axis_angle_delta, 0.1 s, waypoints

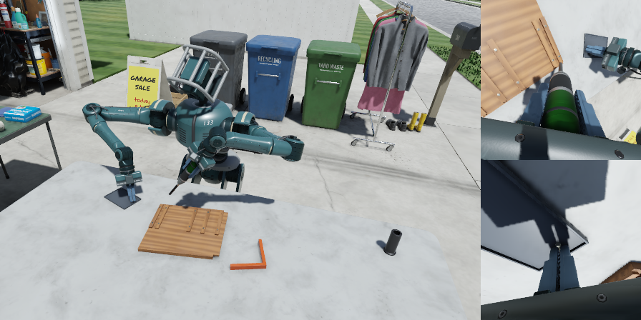R 368 -218 18, 32 27 -91, -65 76 0, 2. L 386 78 242, 0 -57 -82, -47 -73 50, 35. Base. Camera 1360 533 930, -83 -21 -51, -27 96 4

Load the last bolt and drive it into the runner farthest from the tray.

right position: 0.0 0.1 1.1; rotation: 0.54 0.65 -0.54 0.3; gripper: 0.0
left position: 0.0 0.0 0.1; rotation: -1.00 0.00 0.03 0.2; gripper: 0.0
base: 0.0 0.0 0.0
